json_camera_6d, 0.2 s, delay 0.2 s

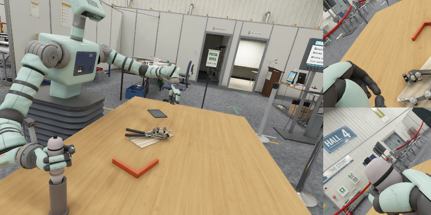R -201 115 452, 95 -8 31, 32 25 -91, 0, tips 30 55 85, 16 28 62, 5 28 61. L 54 -17 1029, -32 93 17, -54 -33 77, 0, tips 14 -32 90, 15 -47 92, 5 -36 62. Base. Camera 449, 14 -94 -30
{"right": {"position": [-0.201, 0.115, 0.452], "rotation": [0.005, -0.964, -0.266, 0.315, 0.254, -0.914], "gripper": 0.000, "thumb": [0.030, 0.055, 0.085], "index": [0.016, 0.028, 0.062], "middle": [0.005, 0.028, 0.061]}, "left": {"position": [0.054, -0.017, 1.029], "rotation": [-0.777, -0.154, -0.611, -0.543, -0.329, 0.773], "gripper": 0.000, "thumb": [0.014, -0.032, 0.090], "index": [0.015, -0.047, 0.092], "middle": [0.005, -0.036, 0.062]}, "base": [0.000, 0.000, 0.000]}

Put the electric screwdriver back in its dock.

{"right": {"position": [-0.202, 0.121, 0.454], "rotation": [0.009, -0.964, -0.264, 0.316, 0.253, -0.914], "gripper": 0.000, "thumb": [0.029, 0.062, 0.081], "index": [0.018, 0.036, 0.044], "middle": [0.005, 0.040, 0.047]}, "left": {"position": [0.054, -0.018, 1.029], "rotation": [-0.777, -0.154, -0.611, -0.543, -0.328, 0.773], "gripper": 0.001, "thumb": [0.015, -0.031, 0.090], "index": [0.015, -0.047, 0.092], "middle": [0.005, -0.036, 0.062]}, "base": [0.000, 0.000, 0.000]}
